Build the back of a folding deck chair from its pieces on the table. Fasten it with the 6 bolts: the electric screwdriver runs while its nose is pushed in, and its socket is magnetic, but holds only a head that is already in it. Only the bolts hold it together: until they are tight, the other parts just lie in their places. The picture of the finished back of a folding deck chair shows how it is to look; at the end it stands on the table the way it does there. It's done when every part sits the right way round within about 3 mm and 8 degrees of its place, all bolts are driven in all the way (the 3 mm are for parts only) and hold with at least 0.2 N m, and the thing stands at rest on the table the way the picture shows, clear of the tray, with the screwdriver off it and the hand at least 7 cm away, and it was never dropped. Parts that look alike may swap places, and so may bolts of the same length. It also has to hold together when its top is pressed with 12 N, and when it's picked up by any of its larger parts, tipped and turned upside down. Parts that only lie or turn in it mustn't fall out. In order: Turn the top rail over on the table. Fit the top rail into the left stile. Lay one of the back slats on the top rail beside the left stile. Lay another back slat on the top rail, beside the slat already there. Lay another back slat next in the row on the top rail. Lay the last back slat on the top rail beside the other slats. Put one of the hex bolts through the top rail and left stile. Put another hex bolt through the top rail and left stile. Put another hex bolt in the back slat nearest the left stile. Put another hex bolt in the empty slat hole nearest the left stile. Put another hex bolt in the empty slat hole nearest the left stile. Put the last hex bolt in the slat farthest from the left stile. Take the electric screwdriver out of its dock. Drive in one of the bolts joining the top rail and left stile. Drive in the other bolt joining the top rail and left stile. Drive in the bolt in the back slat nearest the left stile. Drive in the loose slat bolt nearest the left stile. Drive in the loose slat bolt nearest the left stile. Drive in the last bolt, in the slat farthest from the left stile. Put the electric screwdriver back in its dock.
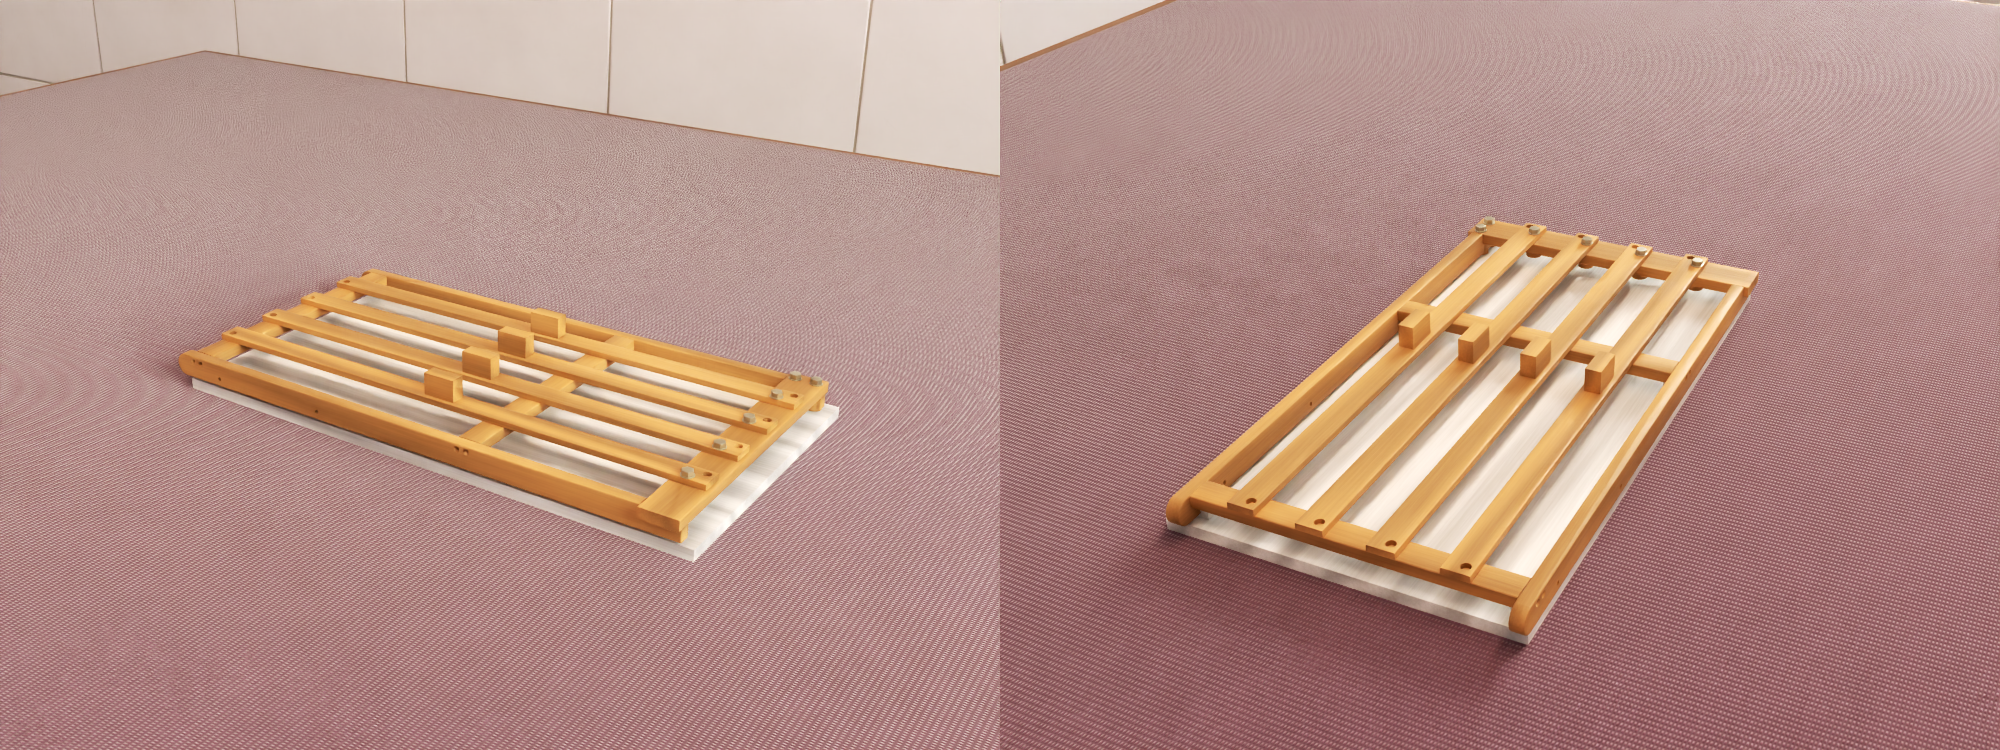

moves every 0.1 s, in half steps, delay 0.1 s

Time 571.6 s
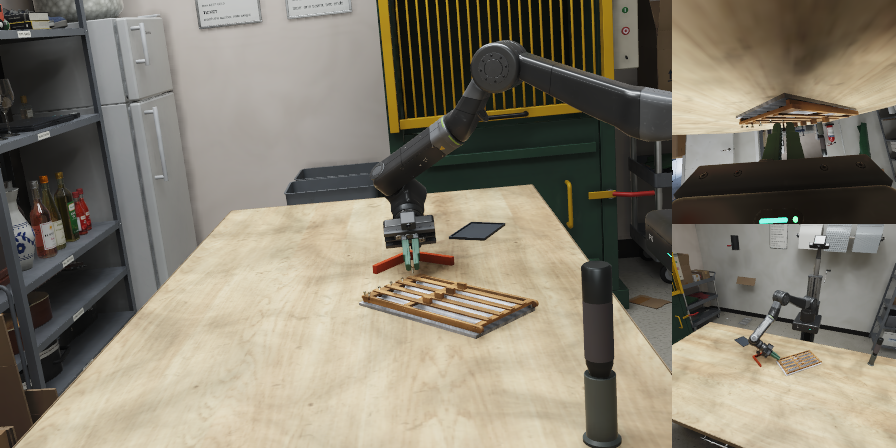C514 R527627661493550413600497491006e582528673

R501502492
hold
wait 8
R502500500
hold
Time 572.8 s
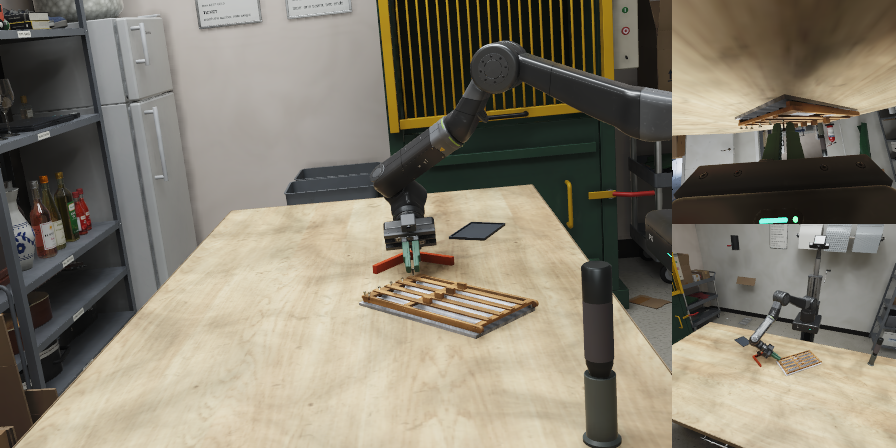C514 R527627660493550413600497491006e582528673

R502500500
R502504500
R502508500500500498500
R502506498
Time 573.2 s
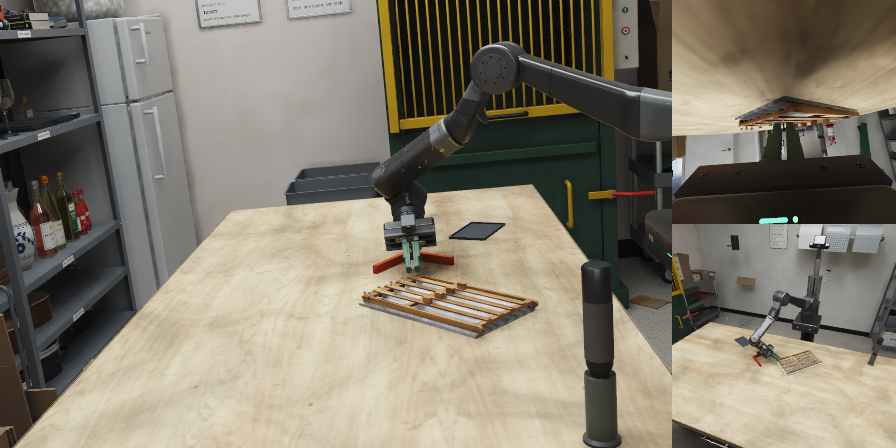C514 R527628661494550413600497491006e582530673

R502502498
hold
hold
hold
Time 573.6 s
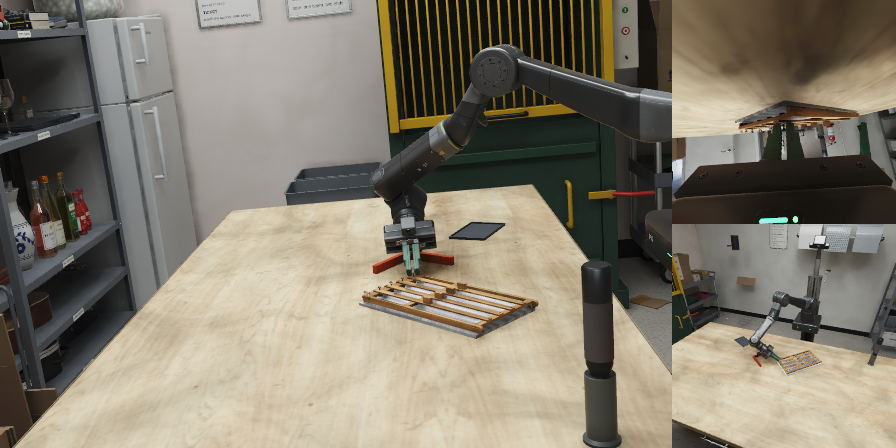C514 R527629661494549413599496491006e582530673

hold
hold
hold
R502498498500500502505
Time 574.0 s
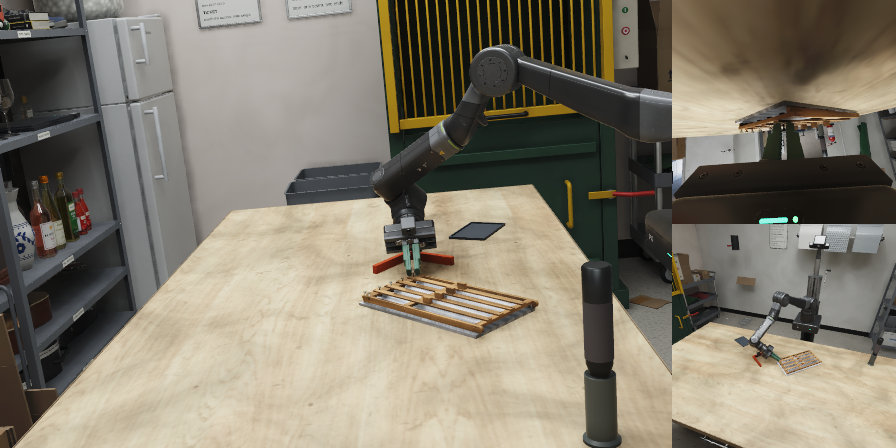C514 R527629661494549413599496491006e582530673

hold
R502498498500500500500
hold
hold
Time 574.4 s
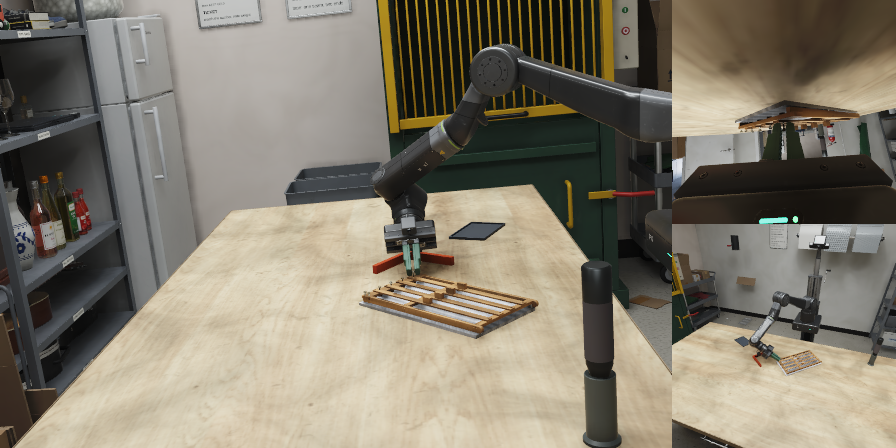C514 R527629661494549413599496491010e582530673

hold
hold
hold
hold
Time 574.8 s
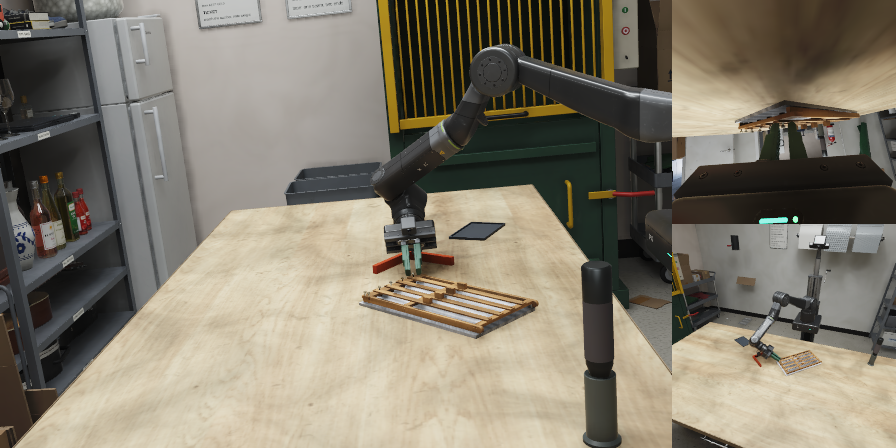C514 R527629661494549413599496491011e582530673

hold
hold
hold
hold
